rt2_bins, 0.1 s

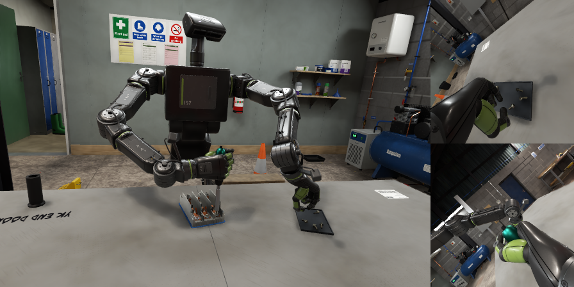R 465 58 192, -67 74 -1, 72 66 19, 0, tips 35 64 103, 20 38 68, 5 37 68, -9 32 63, -22 31 61. L 577 287 40, 0 0 -100, 28 -96 0, 5, tips 18 -32 106, 18 -62 108, 6 -43 74, -10 -40 66, -21 -39 60. Base. Camera 1237 -176 441, -94 22 -25, 21 98 6

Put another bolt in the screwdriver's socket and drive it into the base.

0 132 127 129 129 133 128 255 128 128 128 128 128 128 128 128 128 128 128 128 128 128 128 128 128 128 128 128 128 241 128 128 128 128 128 128 128 128 128 128 128 128 128 128 128 128 128 128
